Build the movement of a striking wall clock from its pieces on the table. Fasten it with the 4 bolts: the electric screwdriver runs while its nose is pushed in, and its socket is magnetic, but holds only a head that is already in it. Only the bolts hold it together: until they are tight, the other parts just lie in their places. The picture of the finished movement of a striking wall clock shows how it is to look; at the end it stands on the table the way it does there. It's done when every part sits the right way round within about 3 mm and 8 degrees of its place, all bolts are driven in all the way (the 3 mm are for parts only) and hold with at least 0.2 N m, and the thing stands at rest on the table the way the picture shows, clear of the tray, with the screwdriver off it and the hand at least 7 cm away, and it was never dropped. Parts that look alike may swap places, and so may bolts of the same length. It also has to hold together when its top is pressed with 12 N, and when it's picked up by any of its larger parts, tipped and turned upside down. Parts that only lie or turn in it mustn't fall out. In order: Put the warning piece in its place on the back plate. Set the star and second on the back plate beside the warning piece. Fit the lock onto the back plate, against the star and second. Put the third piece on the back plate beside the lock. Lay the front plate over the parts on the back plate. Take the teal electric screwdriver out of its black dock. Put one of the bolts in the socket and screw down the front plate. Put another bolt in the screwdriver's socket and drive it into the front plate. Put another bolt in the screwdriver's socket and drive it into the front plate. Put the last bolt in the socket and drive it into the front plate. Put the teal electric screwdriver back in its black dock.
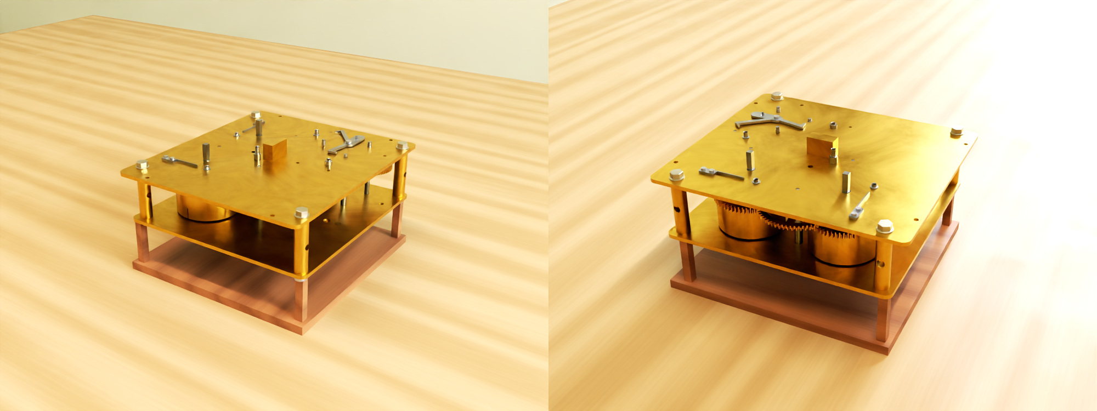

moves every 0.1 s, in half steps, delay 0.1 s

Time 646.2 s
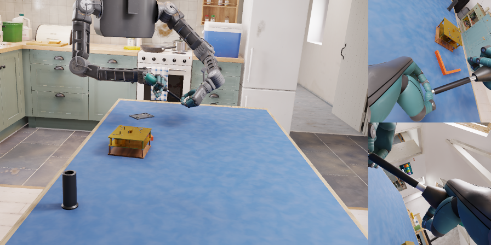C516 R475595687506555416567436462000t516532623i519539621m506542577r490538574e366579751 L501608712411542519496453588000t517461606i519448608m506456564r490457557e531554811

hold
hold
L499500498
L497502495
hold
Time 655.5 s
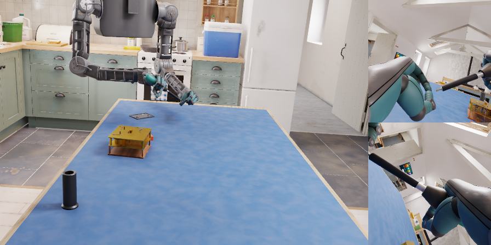C516 R475595687506555416567436462000t515532623i519539621m506542577r490538574e366578751 L505611712462535414435556551000t517461606i519449606m506456566r490458558e471583841

B529484500
Ri506474481 B526485500
B515492500
hold
hold
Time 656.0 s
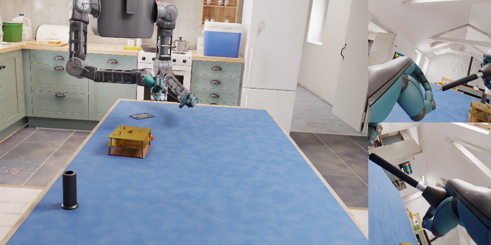C516 R475594673506554416567436463000t516532623i519540621m506542577r490538574e366578738 L505610698462535414435556551000t517461606i519449606m506456566r490458558e471583828

B500500500
hold
B503498500
B503498500
B504498500
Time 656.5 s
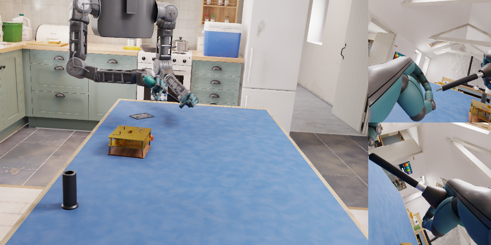C516 R475595674506555416567436462000t516532623i519540621m506542577r490538574e366578738 L505611698462535414435556551000t517461606i519449606m506456566r490458558e471583828

B504498500
B505497500
B505497500
B506497500
B506497500
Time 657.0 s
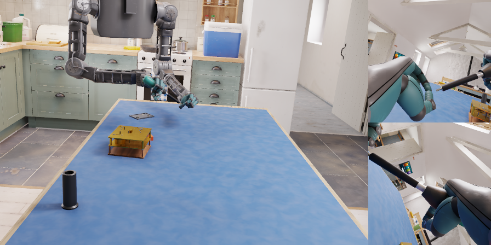C516 R475595671506555416567436462000t516532623i519540621m506542577r490538574e365578735 L505610695462535414435556551000t517461606i519449606m506456566r490458558e471583825

B507497500
B507496500
B507496500
B508496500
B508496500
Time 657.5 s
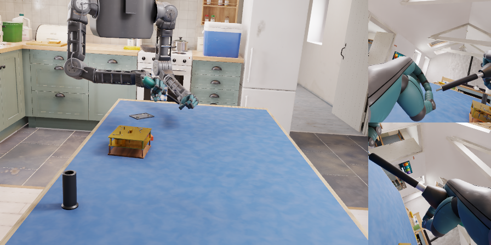C516 R475595667505555416567436462000t516532623i519540621m506542577r490538574e366578731 L505611691462535414435556551000t517461606i519449606m506456566r490458558e471583821

B509495500
B509495500
B509495500
B509495500
B509495500
